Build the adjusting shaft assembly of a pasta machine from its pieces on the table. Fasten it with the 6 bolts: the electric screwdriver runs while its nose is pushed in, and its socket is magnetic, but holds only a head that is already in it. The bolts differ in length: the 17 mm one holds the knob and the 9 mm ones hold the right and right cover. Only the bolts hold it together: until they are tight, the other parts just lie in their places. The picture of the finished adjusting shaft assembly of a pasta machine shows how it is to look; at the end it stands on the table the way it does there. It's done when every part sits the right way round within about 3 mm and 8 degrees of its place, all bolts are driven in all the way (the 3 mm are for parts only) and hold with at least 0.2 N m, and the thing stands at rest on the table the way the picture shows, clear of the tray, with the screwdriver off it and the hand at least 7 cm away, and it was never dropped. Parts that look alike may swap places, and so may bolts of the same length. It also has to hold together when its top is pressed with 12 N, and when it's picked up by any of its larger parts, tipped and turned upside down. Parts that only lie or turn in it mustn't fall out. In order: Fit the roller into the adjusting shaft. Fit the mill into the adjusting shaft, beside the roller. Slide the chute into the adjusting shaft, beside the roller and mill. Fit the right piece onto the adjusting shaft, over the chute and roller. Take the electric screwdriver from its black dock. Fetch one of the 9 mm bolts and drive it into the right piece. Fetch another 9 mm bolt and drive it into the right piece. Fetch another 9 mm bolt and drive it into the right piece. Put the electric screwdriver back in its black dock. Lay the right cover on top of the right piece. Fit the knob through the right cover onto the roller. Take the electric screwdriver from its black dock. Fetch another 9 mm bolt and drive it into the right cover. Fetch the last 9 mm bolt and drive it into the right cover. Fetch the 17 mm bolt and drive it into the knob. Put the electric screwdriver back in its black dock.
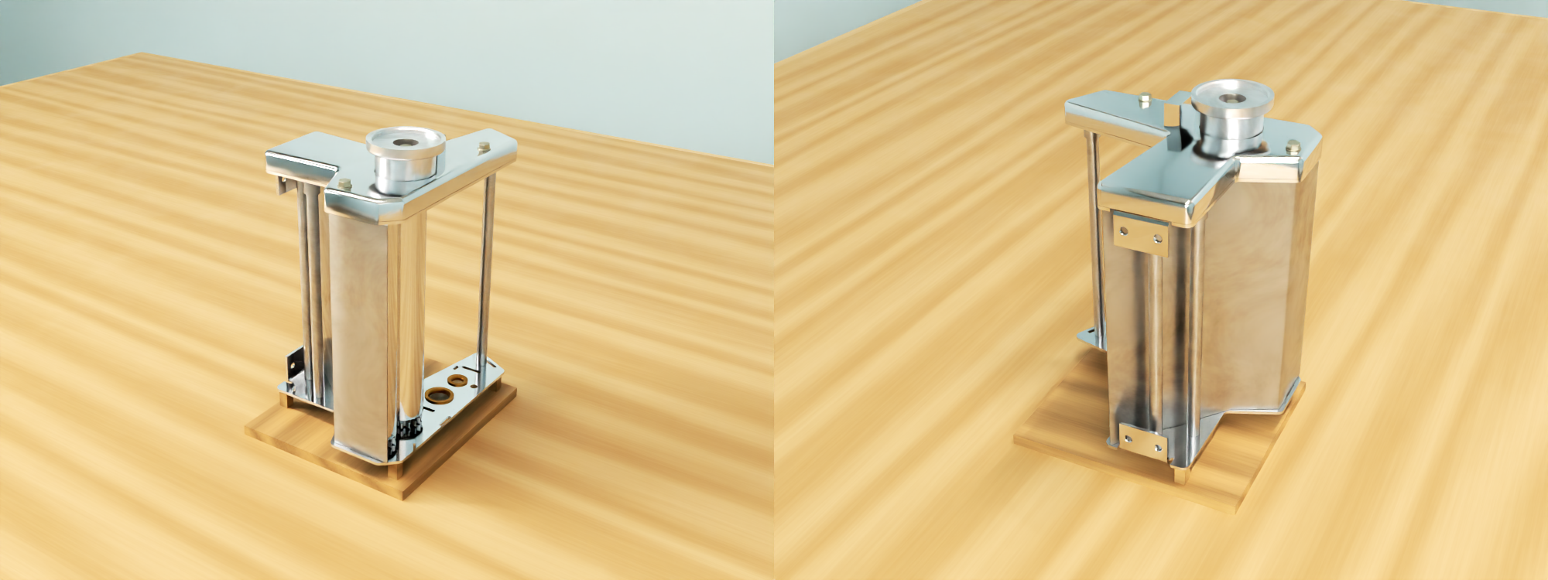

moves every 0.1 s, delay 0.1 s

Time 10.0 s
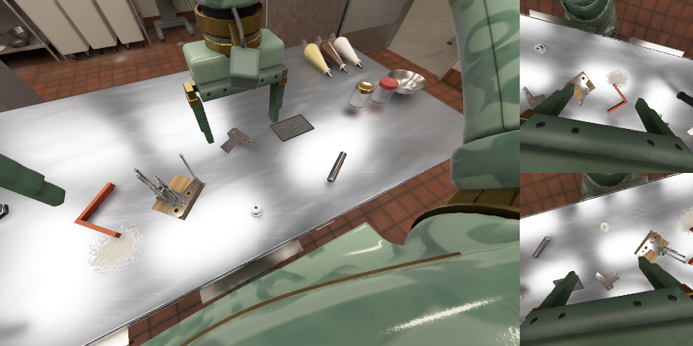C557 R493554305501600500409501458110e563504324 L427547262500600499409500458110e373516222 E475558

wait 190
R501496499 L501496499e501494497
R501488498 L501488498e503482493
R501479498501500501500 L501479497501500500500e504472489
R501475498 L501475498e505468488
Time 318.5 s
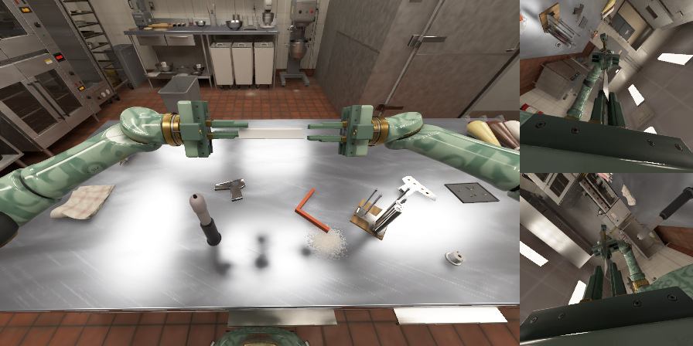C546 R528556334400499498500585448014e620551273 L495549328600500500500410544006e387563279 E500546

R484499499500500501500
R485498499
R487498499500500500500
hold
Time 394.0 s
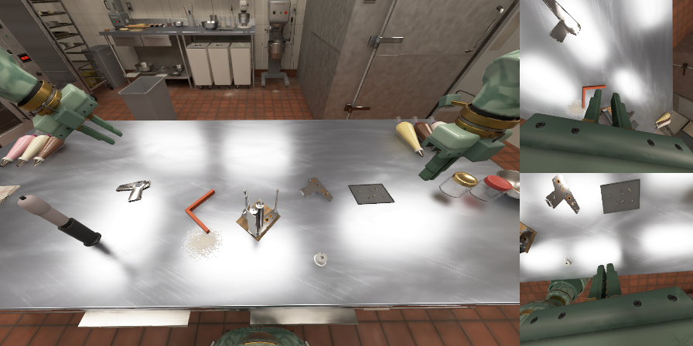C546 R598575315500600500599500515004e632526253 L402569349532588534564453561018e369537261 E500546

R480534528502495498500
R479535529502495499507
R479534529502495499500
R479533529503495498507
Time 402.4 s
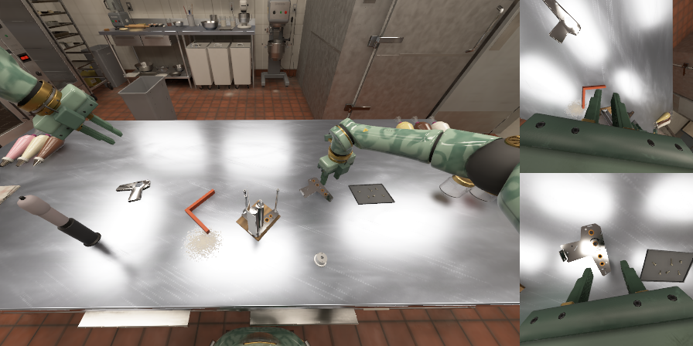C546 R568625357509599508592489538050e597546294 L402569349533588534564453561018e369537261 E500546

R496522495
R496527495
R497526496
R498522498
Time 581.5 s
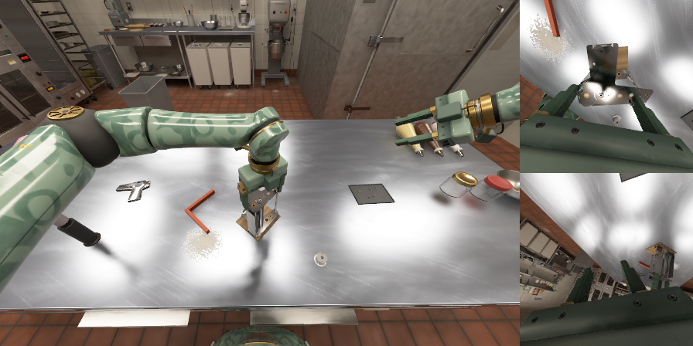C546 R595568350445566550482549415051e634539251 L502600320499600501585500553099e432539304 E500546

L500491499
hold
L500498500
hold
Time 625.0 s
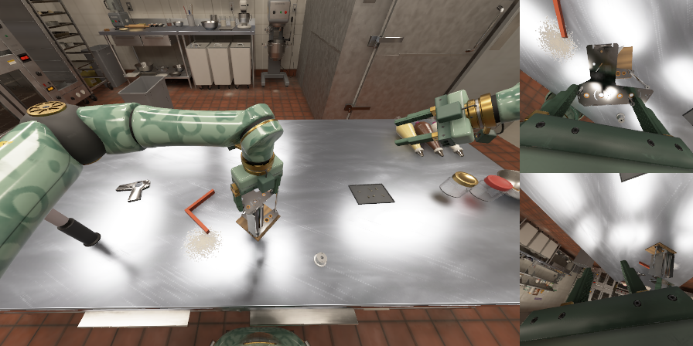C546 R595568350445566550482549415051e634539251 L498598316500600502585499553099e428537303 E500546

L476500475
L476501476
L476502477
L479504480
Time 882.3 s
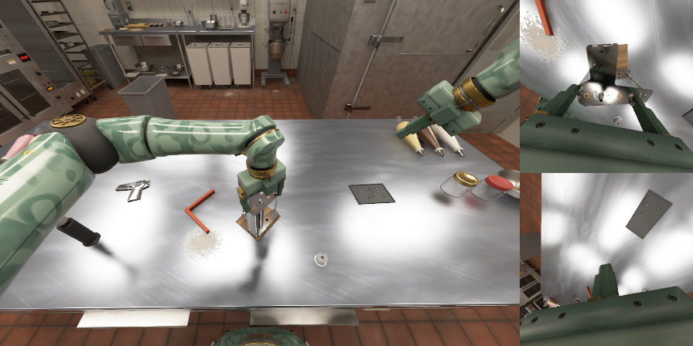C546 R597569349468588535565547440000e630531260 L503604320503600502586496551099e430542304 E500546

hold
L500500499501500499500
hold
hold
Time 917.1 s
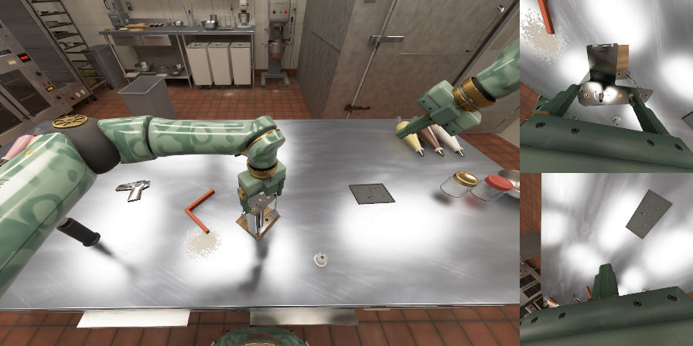C546 R597569349468588535565547440000e630531260 L503605320503600501584497554099e431543304 E500546

L500501499
L500501499500502500500
L500502499
L500503499501502500500
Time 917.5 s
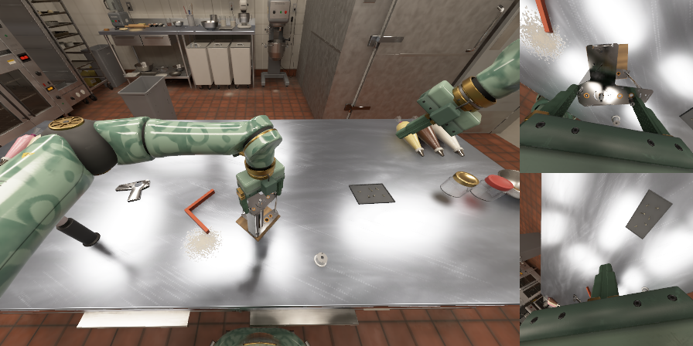C546 R597569349468588535565547440000e630531260 L502605320505600501584495553099e429543304 E500546

hold
L500504499501499500500
L499504500
L499503500501498500500
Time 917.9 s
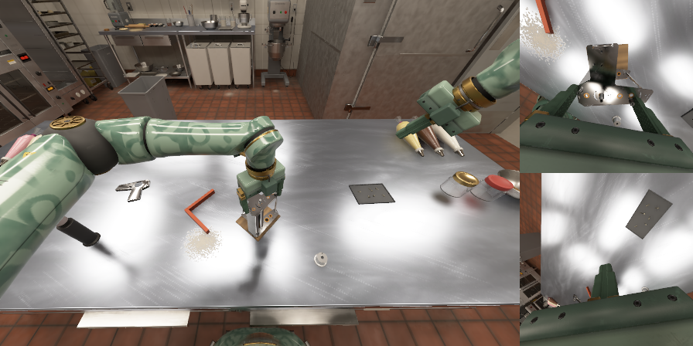C546 R597569349468588535565547440000e630531260 L503605319503600502585496553099e430543304 E500546

L500503501501497499500
L500502501
L500502500501497499500
hold
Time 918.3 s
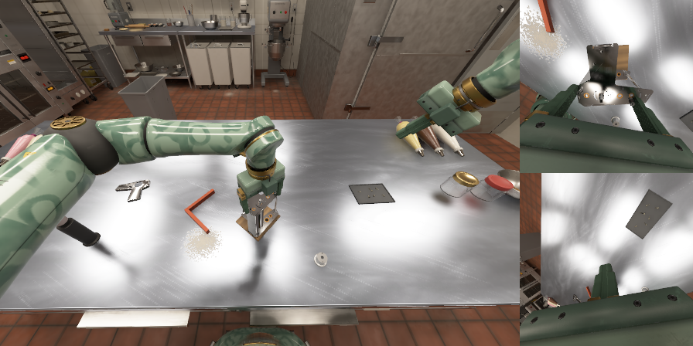C546 R597569349468588535565547440000e630531260 L502605320503600502584496555099e430543304 E500546

hold
L500502500500497499500
L500503500
L500504500
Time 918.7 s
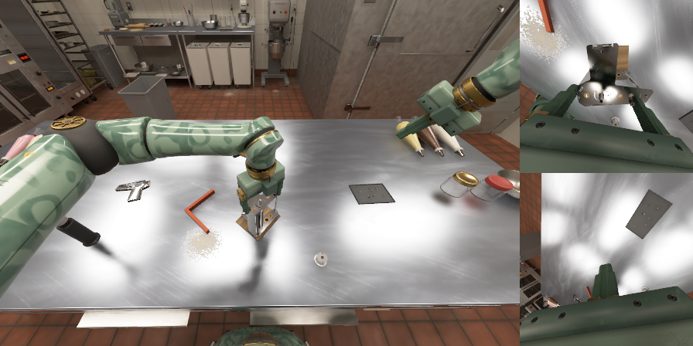C546 R597569349468588535565547440000e630531260 L502605320503600502583496555099e430543304 E500546

L500506499
L500508499501498499500
L500509500
hold
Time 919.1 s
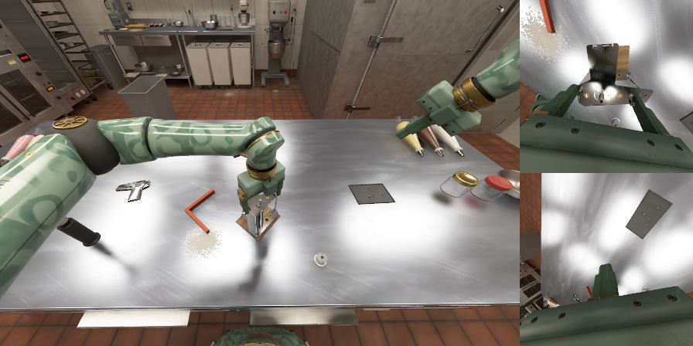C546 R597569349468588535565547440000e630531260 L502605320502600502583497556099e431543304 E500546

L500508500501499498500
L500506500500501499500
L501503500500502500500
L501502499500502501500
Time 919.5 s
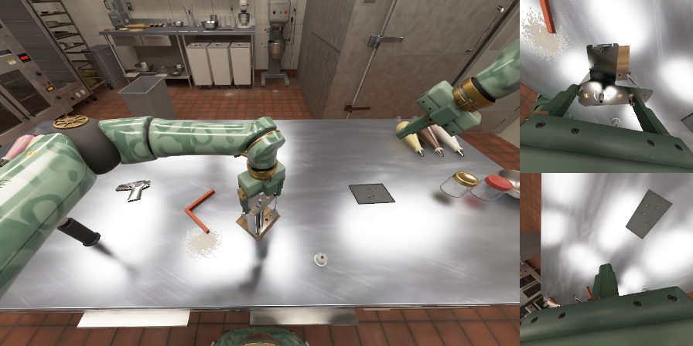C546 R597569349468588535565547440000e630531260 L502605320502600502583498555099e431543304 E500546

L500501500500501501500
hold
hold
hold
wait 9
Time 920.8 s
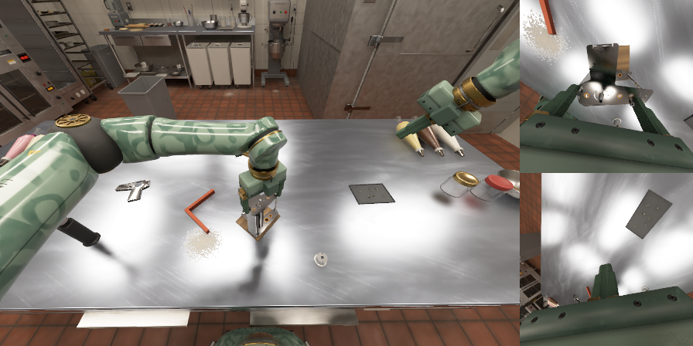C546 R597569349468588535565547440000e630531260 L503605320500600501584499554099e432542304 E500546

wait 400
L500500499500500500514
hold
hold
hold
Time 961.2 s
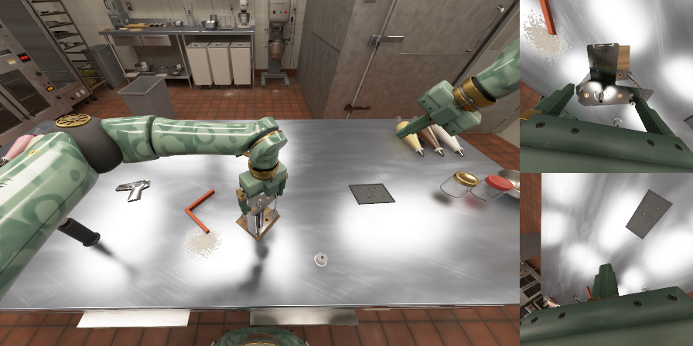C546 R597569349468588535565547440000e630531260 L503605319500600501584499554110e432542304 E500546

L500499500
L500492500
L500484500
L500478498
L500474498
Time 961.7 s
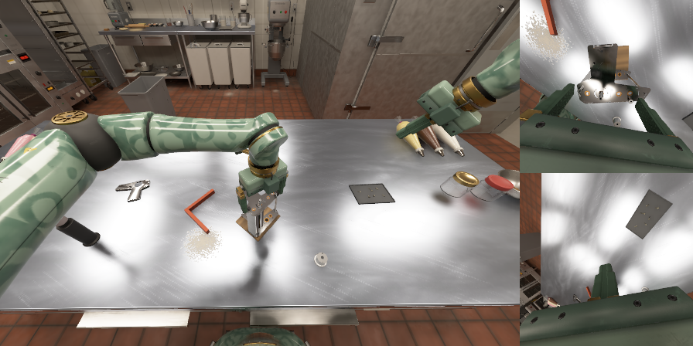C546 R597569349468588535565547440000e630530260 L503602320500600501584499554110e432540304 E500546

L500466499
L500459499
L500456500
L500458501
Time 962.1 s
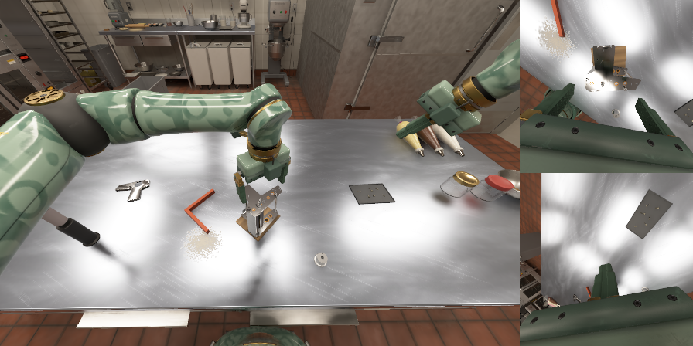C546 R597569349468588535565547440000e630530260 L503588319500600501584499554110e432532304 E500546

L500464501
L500473500
L500485499
hold
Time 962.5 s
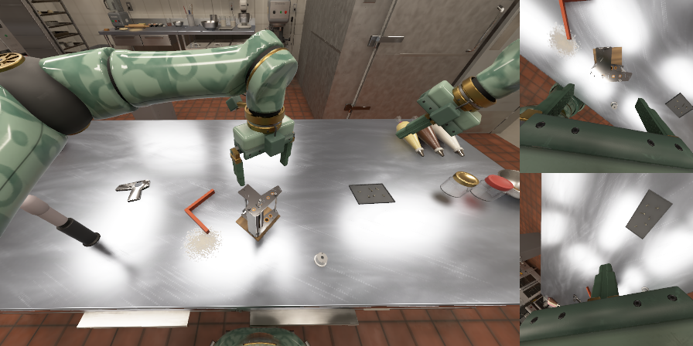C546 R597569349468588535565547440000e630531260 L503574320500600501584499554110e432522302 E500546

hold
hold
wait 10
L499499500
hold
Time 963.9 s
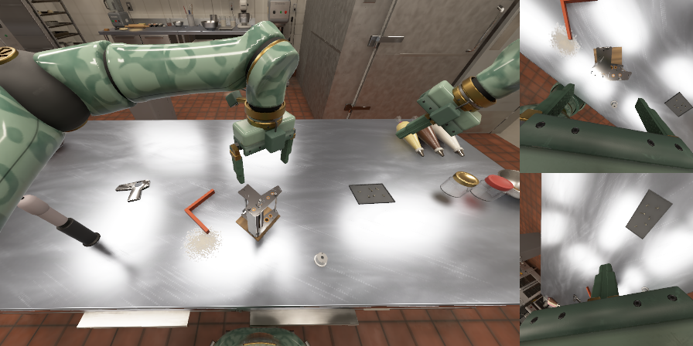C546 R597569349468588535565547440000e630531260 L503572320500600501584499554110e432521302 E500546

hold
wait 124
B500502500
B500509500
B500522500
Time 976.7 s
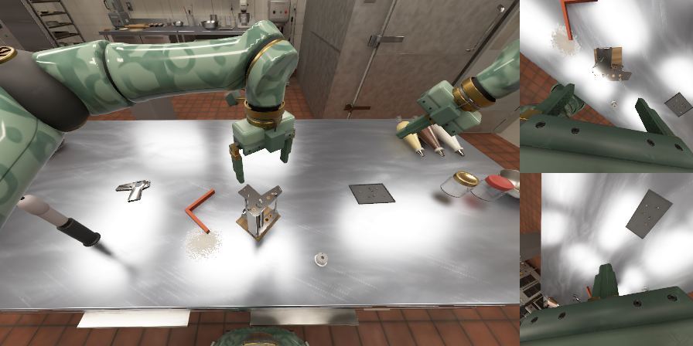C546 R597569349467588535565548440000e630531260 L502572320500600501584499554110e432521302 E500546

B500536500
B499547499
B499555499
B500559499
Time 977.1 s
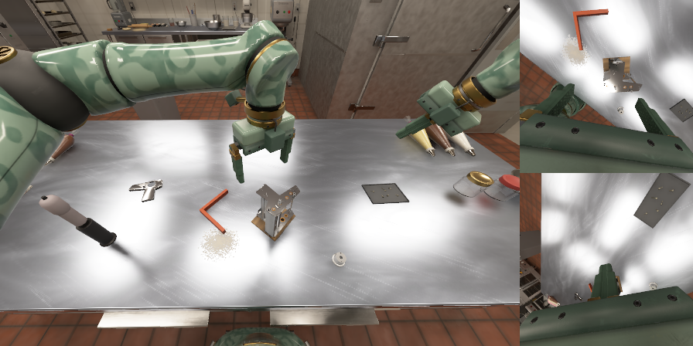C546 R597569349467588535565547440000e633531260 L503572320500600501584499554110e435521302 E500546

B500560499
L500500500 B499557500
B499550500
B500539500
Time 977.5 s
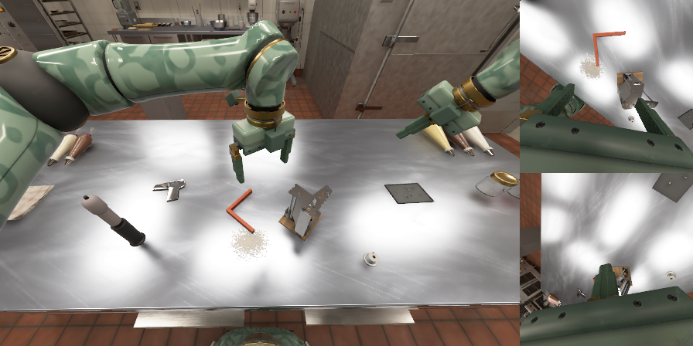C546 R597569349468588535565547440000e630530259 L503572320500600501584499554110e433521302 E500546

B500526500
B500513500
hold
hold
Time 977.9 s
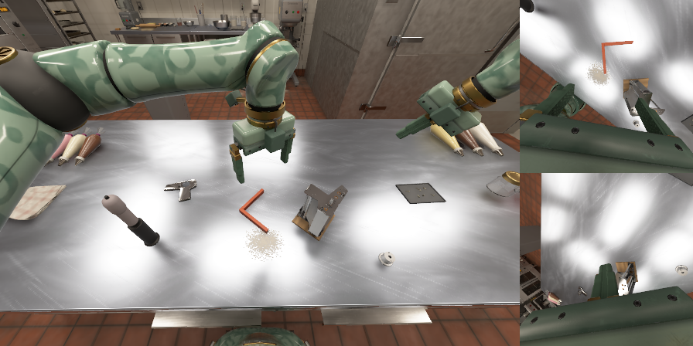C546 R597569349468588535565547440000e630531260 L503572320500600501584499554110e433521302 E500546

hold
hold
hold
hold
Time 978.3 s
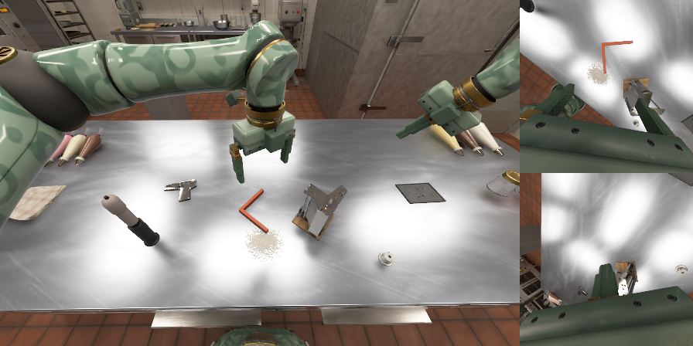C546 R597569349468588535565547440000e630531260 L503572320500600501584499554110e432521302 E500546

hold
hold
hold
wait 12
L493499499500500500496
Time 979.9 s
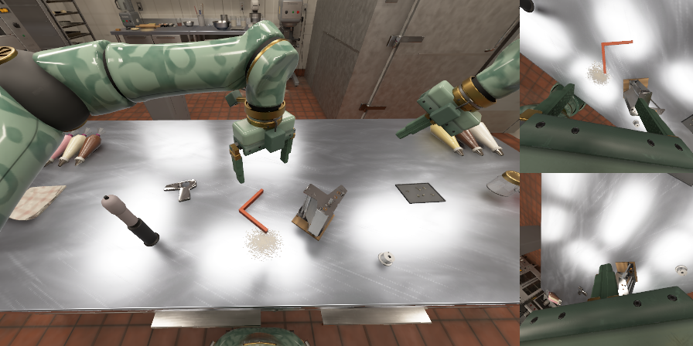C546 R597569349468588535565547440000e630531260 L503572320500600501584499554110e432521302 E500546

L481499497500501500500
L467500495500503500491
L456501494500504500500
L449500493500504500493
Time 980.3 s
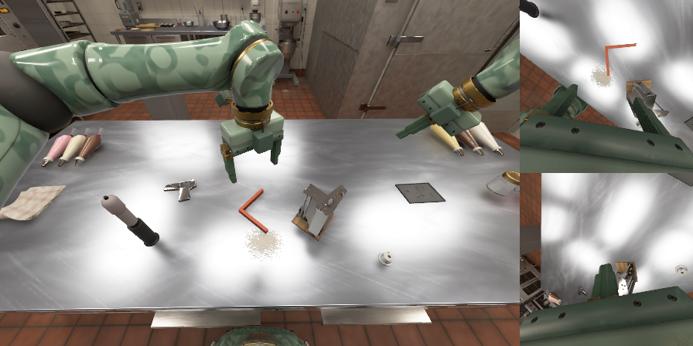C546 R597569349467588535565547440000e630531260 L495572319500600501585499552099e425521301 E500546

L446499492499503500500
L447499492499503501493
L447499492499504501500
L447499492499504501493
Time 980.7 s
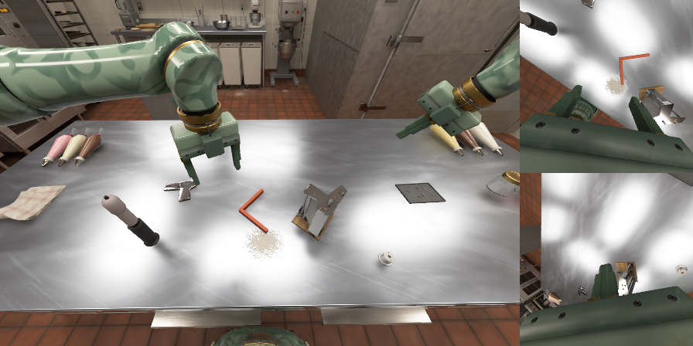C546 R597569349467588535565547440000e630531260 L474572316501600501588499547085e404522294 E500546

L446499491499504501500
L445500491500504501493
L446500492500504501500
L446500492499504501493
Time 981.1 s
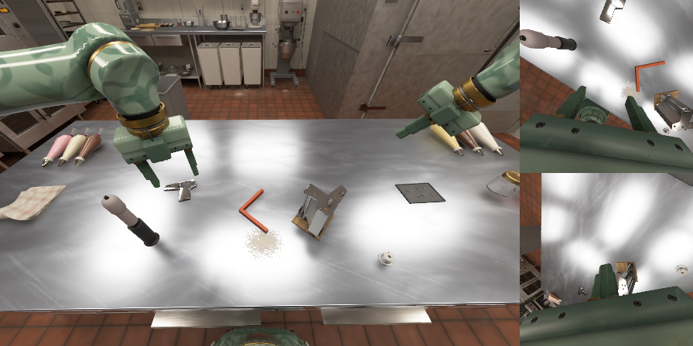C546 R597569349467588535565547440000e630531260 L454572313501600500590499543071e386522281 E500546

L447500491499503501500
L446500491499503501493
L446499492500504501500
L450499493500504500496
